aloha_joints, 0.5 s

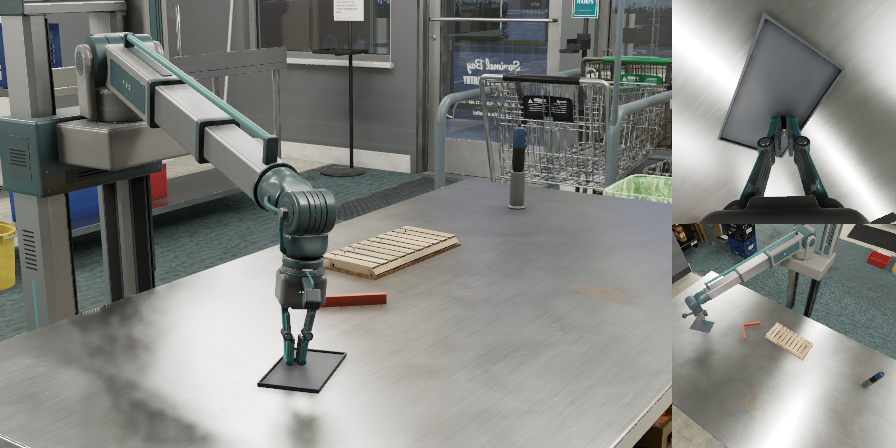R joints 23 78 204 204 -6 -80 -162, 817 -351 19, -7 -8 -99, -64 -77 11, 7. Torso joints 690. Base. Camera 1687 -1411 578, -58 78 -25, 80 59 -1
[0.402, 1.368, 0.204, 0.204, -0.104, -1.398, -2.831, 0.07, 0.690, 0.000, 0.000, 0.000]

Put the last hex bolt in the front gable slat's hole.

[0.400, 1.368, 0.205, 0.205, -0.104, -1.399, -2.830, 0.10, 0.690, 0.000, 0.000, 0.000]
